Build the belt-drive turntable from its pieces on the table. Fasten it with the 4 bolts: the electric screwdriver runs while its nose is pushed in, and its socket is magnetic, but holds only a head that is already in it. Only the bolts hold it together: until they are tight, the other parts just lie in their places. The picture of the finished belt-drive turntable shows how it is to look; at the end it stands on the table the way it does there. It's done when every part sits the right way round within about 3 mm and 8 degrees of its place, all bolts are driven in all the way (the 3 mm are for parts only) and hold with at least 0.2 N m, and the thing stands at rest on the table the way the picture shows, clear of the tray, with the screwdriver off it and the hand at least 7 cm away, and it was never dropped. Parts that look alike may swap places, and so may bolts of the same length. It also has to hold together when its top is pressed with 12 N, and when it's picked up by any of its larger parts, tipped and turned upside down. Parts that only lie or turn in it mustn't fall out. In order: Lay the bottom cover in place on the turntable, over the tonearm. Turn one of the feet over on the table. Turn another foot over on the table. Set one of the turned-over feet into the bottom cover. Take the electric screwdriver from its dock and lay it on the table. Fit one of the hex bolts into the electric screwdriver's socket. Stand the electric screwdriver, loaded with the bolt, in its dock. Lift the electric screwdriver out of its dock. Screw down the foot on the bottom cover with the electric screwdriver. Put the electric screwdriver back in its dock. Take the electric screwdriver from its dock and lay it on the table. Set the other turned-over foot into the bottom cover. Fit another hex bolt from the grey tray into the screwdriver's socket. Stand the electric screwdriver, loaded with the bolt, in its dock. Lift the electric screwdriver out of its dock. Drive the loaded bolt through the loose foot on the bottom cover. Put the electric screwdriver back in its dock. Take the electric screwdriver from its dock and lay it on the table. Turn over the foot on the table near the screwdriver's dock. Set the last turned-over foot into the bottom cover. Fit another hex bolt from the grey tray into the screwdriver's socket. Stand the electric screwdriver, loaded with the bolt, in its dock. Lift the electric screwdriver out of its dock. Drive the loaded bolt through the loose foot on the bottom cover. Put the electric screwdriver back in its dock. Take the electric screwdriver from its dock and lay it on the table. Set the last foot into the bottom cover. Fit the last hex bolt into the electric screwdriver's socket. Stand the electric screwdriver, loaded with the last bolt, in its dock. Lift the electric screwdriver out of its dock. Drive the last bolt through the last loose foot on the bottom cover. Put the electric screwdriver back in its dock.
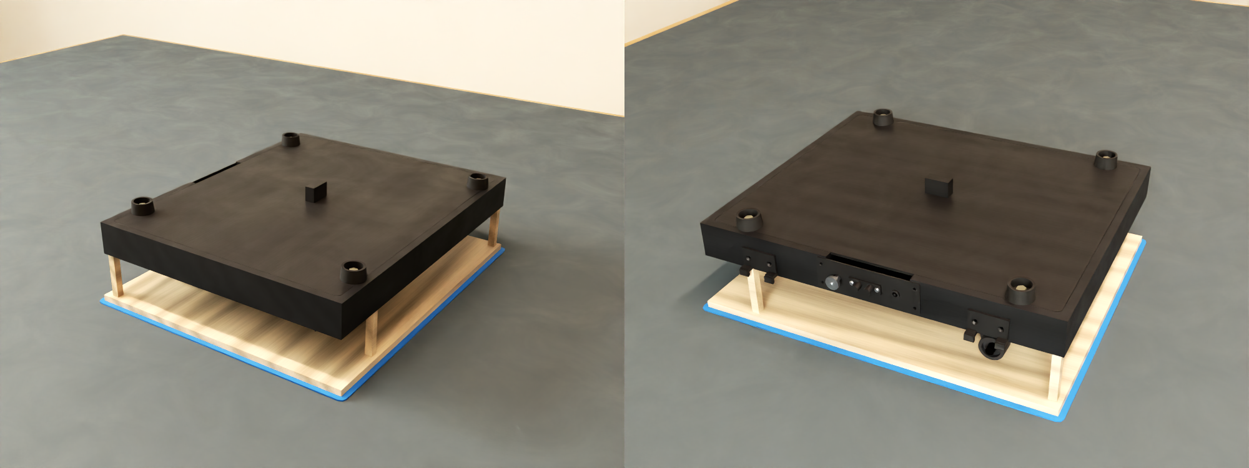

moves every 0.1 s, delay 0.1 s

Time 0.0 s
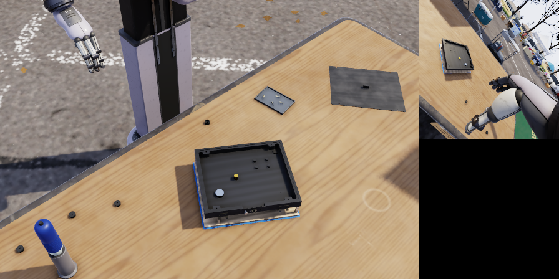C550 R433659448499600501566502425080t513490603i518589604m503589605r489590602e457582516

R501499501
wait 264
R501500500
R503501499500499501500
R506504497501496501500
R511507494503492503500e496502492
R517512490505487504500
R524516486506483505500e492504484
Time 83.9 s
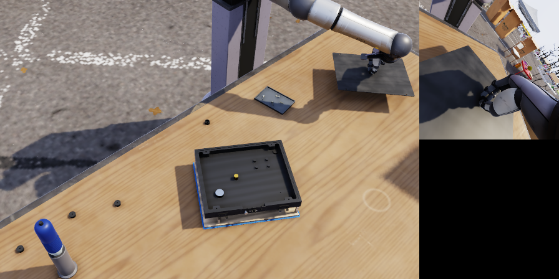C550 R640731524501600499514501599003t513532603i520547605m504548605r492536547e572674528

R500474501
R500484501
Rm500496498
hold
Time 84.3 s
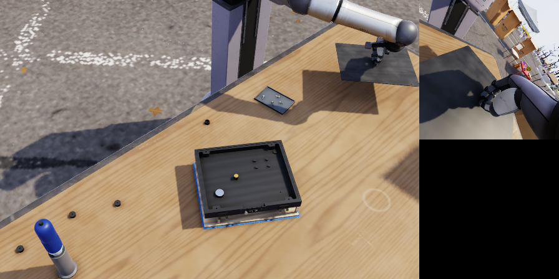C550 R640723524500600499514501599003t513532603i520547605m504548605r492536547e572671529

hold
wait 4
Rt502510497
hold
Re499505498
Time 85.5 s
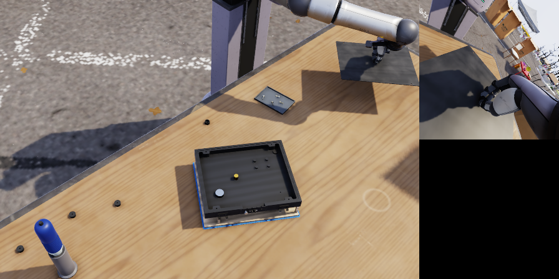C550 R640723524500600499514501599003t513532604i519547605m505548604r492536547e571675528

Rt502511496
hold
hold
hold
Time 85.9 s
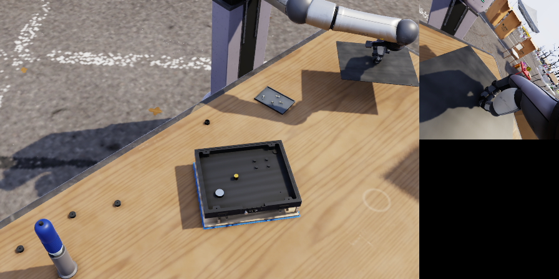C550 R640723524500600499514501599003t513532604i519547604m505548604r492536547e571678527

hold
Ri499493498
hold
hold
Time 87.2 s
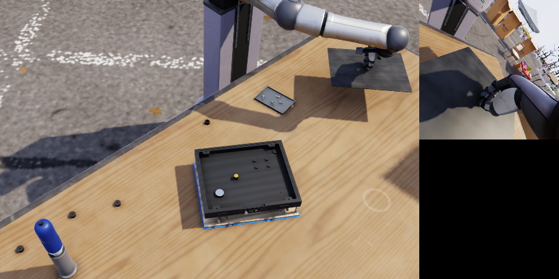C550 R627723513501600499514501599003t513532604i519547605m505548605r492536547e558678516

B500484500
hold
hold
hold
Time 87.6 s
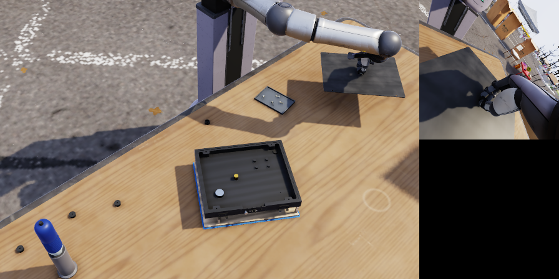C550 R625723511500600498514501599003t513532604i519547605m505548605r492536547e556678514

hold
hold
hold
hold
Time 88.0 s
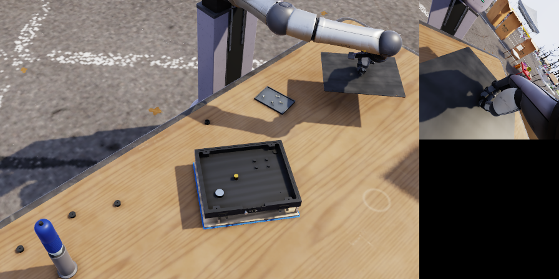C550 R625723511500600499514501599003t513532604i519547605m505548605r492536547e556678514

hold
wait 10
R499499500500501500500
R498499499500503500500
R495499496500507500500
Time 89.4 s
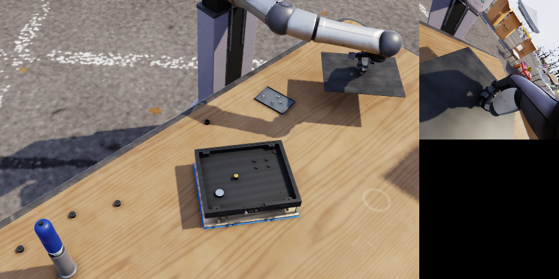C550 R625723511500600499515501599003t513532604i519547605m505548605r492536547e555678514

R492499494500510500500
R488499491500514500500
R485499489500518500500
R483500488500520500500
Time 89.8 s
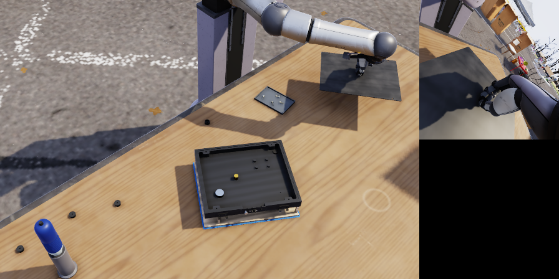C550 R622723508500600499527501596003t513532604i519547605m505548605r492536547e549678511

R482500487500522500500
R481500485500522500500
R479500483500523500500
R476499480500522500500
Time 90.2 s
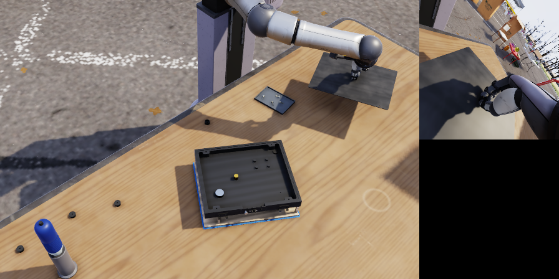C550 R616723503500600499549501587003t513532604i519547605m505548605r492536547e539676508

R473499477500522500500
R471498474500522500500t501511497
R471498473500523500500i499492497e462502498
R471498473500523500500
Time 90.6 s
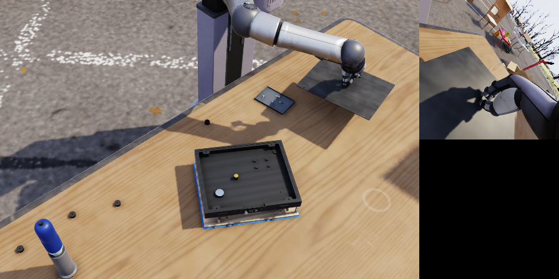C550 R608723495500600499568501574003t513531604i520547605m505548605r492536547e527676507

R470499473500523500500t501511496
R470499473500522500500
R470500474500522500500i498493497
R470499473500522501500
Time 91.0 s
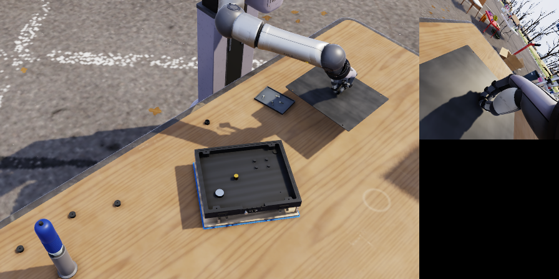C550 R599723487499600499583501556003t512531604i520547605m505548605r492536547e516676507

R469499473500523501500t502511496
R469498472499523500500
R469498472499523500500
R470498472499522500500
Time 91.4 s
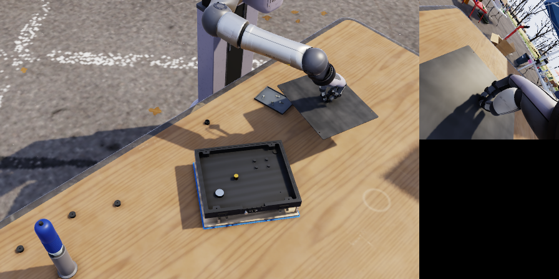C550 R589723478499600499594502534003t513531604i519547605m505548605r492536547e507676509

R470498472500522500500
R470499473500523500500
R470499473500523500500
R471499473500523500500e480506507
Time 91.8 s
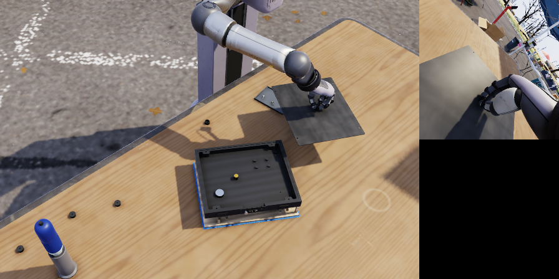C550 R580723469499600499599501511003t513531604i519547605m505548605r492536547e500677511

R471500473499522501500
R472500474499522500500
R473500475499522500500
R473499477499523500500
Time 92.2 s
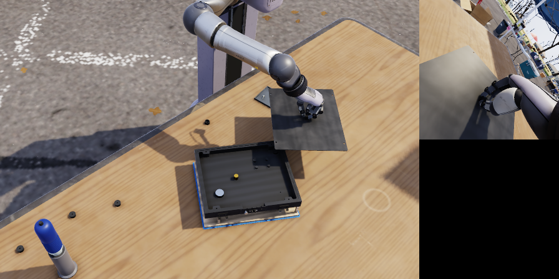C550 R572723461498600499599502488003t513531604i519547605m505548605r492536547e495679513

R474499477499523500500
R475499477499523500500
R475498477499523500500
R475499477499522500500
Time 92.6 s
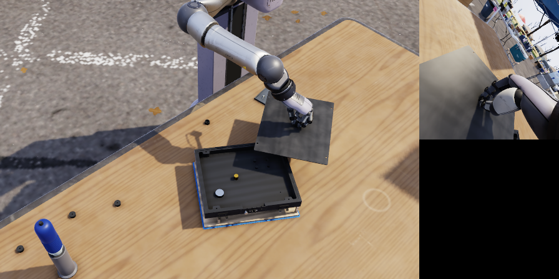C550 R564723454498600499593501464003t513531604i519547605m505548605r492536547e491679515

R474499476499522500500
R474499476499522500500
R474499476499523501500
R474499476499523501500t502512496
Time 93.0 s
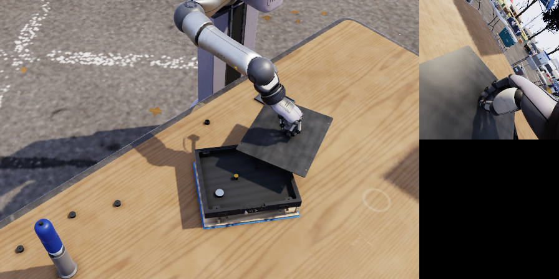C550 R556723446498600499583501444003t513531604i519547605m505548605r492536547e489680516

R474499477499523500500
R474499477499523500500
R473499477499522500500i499494498
R473499476499522500500
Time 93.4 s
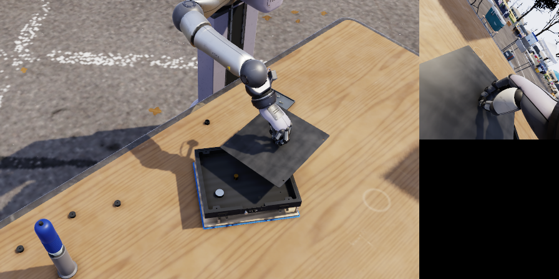C550 R548723439497600499567501425003t513531604i519547605m505548605r492536547e489679517

R474499476499522500500
R474499476499523500500i499493497
R475500476499523500500t501511496e507501496
R475501476499523501500
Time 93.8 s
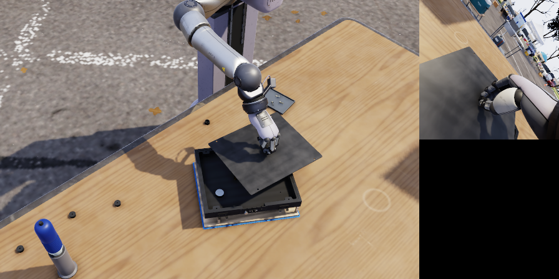C550 R540723431497600499547500412003t513532604i519547605m505548605r492536547e490679516

R475502476499522501500
R476501477499521501500
R477501479499519500500
R482500483499516500500
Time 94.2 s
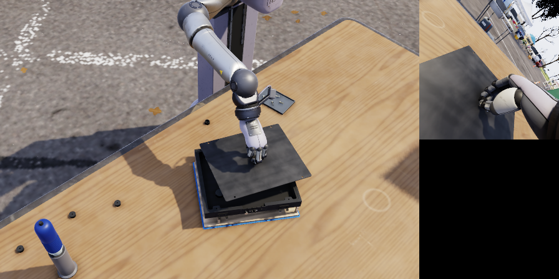C550 R532724424497600499526500404003t513532604i519547605m505548605r492536547e493679514

R486500487499512500500
R491500492499508500500
R495499496
hold
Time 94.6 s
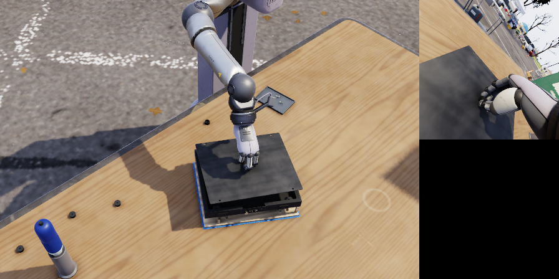C550 R529725420497600499516499401003t513532604i519547605m505548605r492536547e496678513

hold
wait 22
Ri499494498
hold
hold
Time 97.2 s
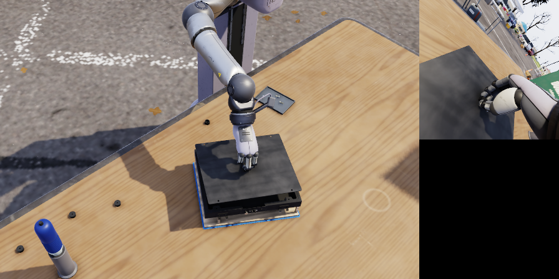C550 R528724420497600498515499401003t513532604i519547605m505548605r492536547e496678513

hold
hold
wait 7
Rt502512496
hold
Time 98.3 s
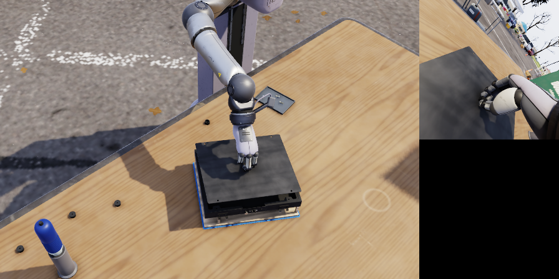C550 R528724420497600498515499401003t513532604i519547605m505548605r492536547e496678513

hold
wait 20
Rt501511495
hold
Rt501511496
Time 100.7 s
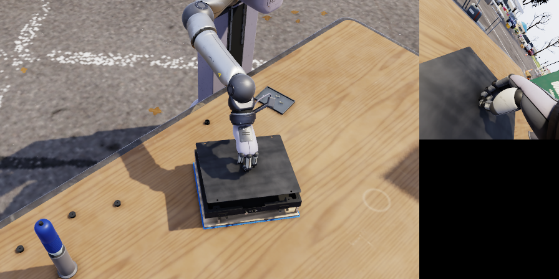C550 R528724420497600498515499401003t513532604i519547605m505548605r492536547e496678513

hold
hold
hold
hold
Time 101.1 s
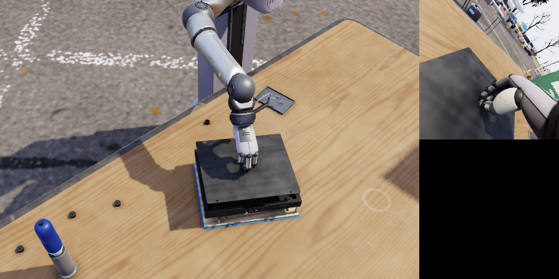C550 R528724420497600498515499401003t513532604i519547605m505548605r492536547e496678513

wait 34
R500501501
R500506502498501500500
R500512502497502499500
R501516502497502499500
R500516501
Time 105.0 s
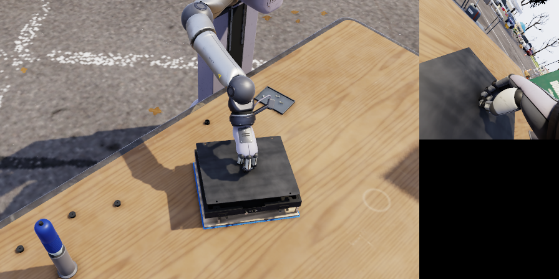C550 R528727420497600496514497401003t513532604i519547605m505548605r492536547e495679514

R500515502498501499500
R500511501
hold
hold
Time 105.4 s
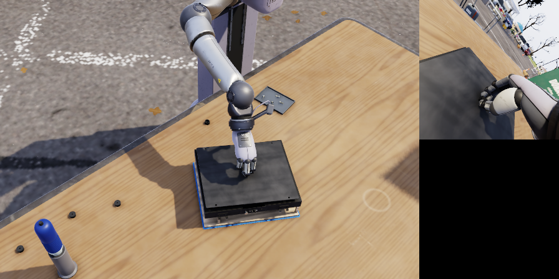C550 R528732420498600495513495401003t513532604i519547605m505548605r492536547e494680514

hold
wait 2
Ri499493497
Rt500511496
hold
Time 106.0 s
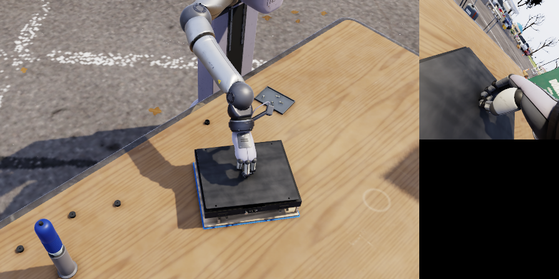C550 R528732420498600495513495401003t513532604i519547605m505548605r492536547e494680514

Rt501511496
hold
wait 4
Ri499494498
hold
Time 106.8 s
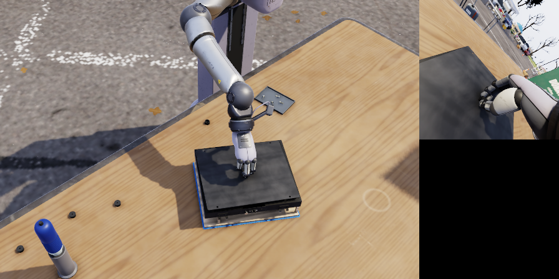C550 R528732420498600495513495401003t512532604i519547605m505548605r492536547e494680514

hold
hold
hold
hold
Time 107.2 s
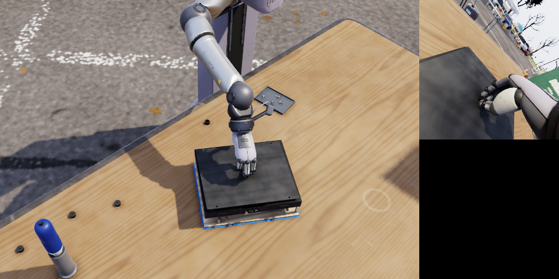C550 R528732420498600495513495401003t512532604i519547605m505548605r492536547e494680514

hold
hold
hold
hold
hold
Rt502511496
hold
hold
hold
hold
Rt501511496
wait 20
Ri499493497
hold
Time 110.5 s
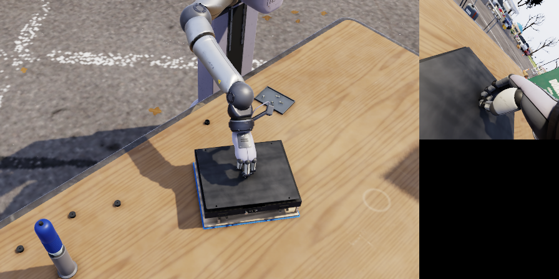C550 R528732420498600495513495401003t513532604i519547605m505548605r492536547e494680514

Rm500495497
hold
hold
hold
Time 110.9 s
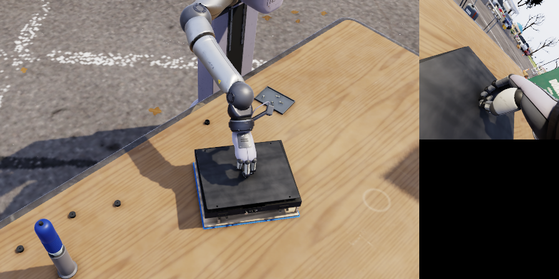C550 R528732420498600495513495401003t513532604i520547605m505548604r492536547e494680514

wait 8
Rt502511496
hold
hold
Rm500496498
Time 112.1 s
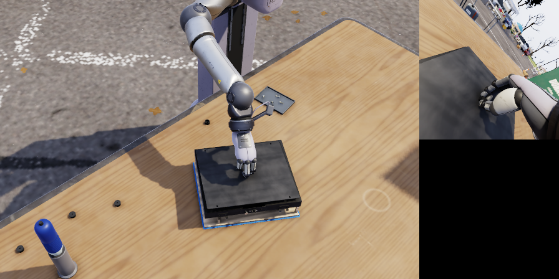C550 R528732420498600495513495401003t513532604i520547605m505548604r492536547e494680514

hold
hold
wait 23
Ri499494498
Rt502512496
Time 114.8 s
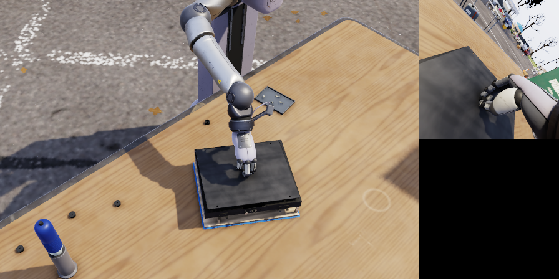C550 R528732420498600495513495401003t513532604i520547605m505548604r492536547e494680514

hold
hold
R501501501
R501502501i498493497
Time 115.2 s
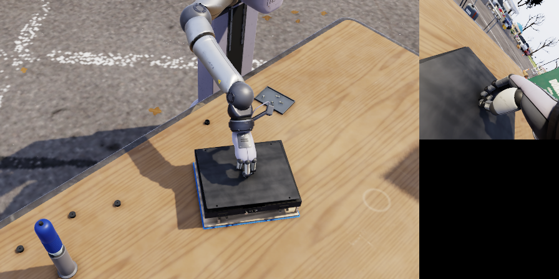C550 R528732420498600495513495401003t513532604i520548605m505548604r492536547e494680514

R500503501
R500503501
R500503501
R500503501
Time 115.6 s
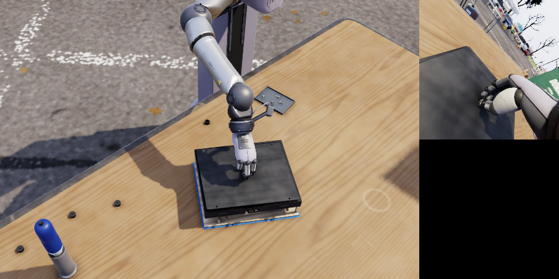C550 R528733420498600495513495401003t513532604i519548605m505548604r492536547e494680513

R501503501
hold
R500503501
Rt501511496
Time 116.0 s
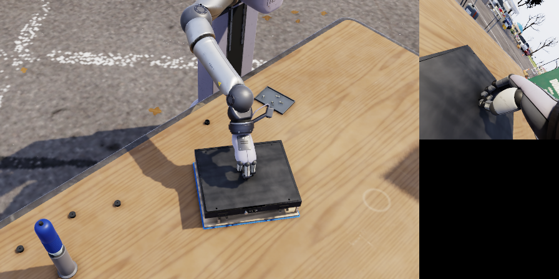C550 R529734420498600495513495401003t513532604i519548605m505548604r492536547e494681513

R500502501
R500499501
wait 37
Rm499496499
hold
hold
hold
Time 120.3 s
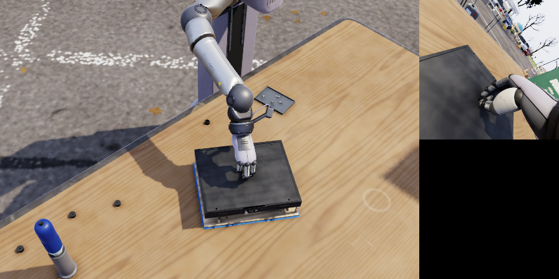C550 R528734420498600495513495401003t513532604i519548605m504548605r492536547e494681513

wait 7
R500500503
R500500504
R500501505
R500501505
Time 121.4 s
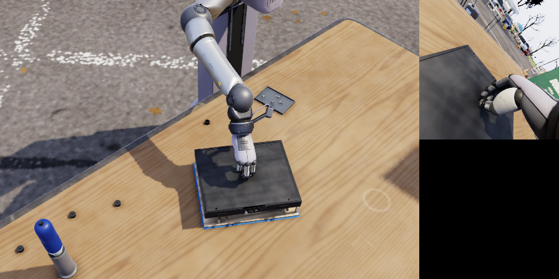C550 R528734420498600494513495401003t513532604i519548605m504548605r492536547e494681514

R500501505m500495498
hold
R500500504
R500500503
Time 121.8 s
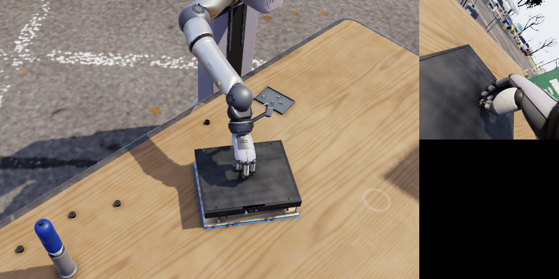C550 R528734421498600494513495401003t513533604i519548605m504549605r492536547e493681514

R501500501m500494497
R502500500t501509497i499492497
R503500500
R504500500
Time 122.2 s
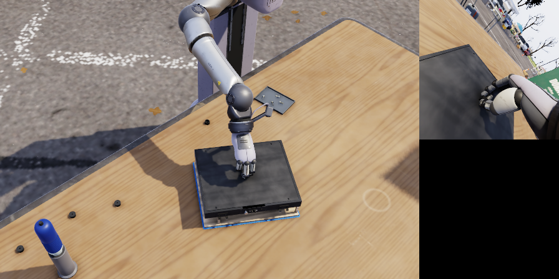C550 R528734421498600494513495401003t513533604i520548605m505549605r492536547e493681514

R504500501
R505500501t501510496i499493498
R505499501501500500500m500495498
R504499501t501509497
